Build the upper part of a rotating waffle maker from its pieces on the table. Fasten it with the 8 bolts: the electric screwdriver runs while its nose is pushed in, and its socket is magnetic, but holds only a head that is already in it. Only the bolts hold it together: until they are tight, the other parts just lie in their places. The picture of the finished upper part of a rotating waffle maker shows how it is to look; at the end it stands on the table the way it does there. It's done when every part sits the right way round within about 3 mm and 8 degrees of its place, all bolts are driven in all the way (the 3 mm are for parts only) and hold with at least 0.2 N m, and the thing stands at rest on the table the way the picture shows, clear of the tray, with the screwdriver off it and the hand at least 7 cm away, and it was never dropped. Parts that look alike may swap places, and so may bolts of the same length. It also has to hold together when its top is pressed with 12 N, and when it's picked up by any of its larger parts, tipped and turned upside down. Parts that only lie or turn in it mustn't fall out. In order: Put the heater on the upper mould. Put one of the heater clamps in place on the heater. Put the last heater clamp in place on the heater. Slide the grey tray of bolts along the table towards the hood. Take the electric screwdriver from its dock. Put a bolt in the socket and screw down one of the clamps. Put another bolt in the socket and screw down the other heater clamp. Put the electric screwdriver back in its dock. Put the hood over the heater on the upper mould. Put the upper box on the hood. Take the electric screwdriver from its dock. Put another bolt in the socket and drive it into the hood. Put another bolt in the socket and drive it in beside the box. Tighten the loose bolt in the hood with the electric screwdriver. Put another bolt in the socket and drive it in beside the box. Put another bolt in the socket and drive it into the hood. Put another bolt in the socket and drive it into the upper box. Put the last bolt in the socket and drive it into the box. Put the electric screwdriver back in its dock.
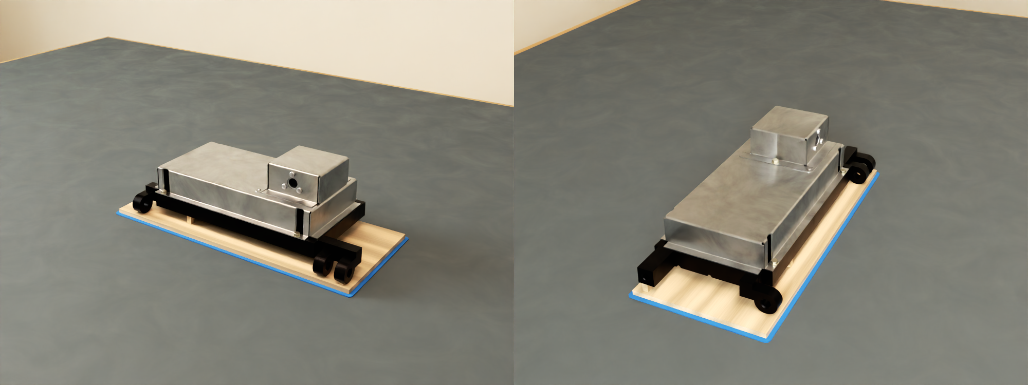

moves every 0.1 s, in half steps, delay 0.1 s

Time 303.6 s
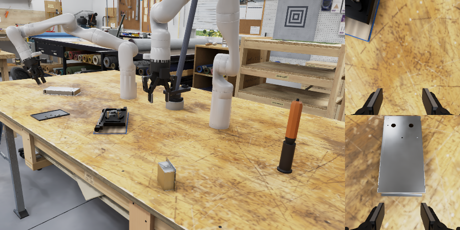C518 R302594679543590498496500400056e341507701 L489570515500600500591500541060e545438532

hold
hold
hold
hold
hold
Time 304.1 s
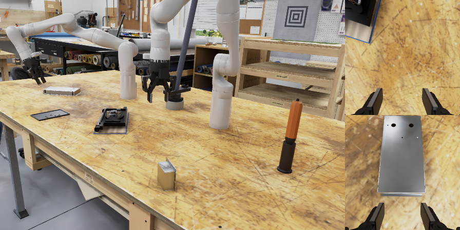C518 R302594679542591498496500400056e342506701 L489570515499600501592500540060e545438532

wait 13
R500508500
R502522504500502500500
R504536505
R506540504
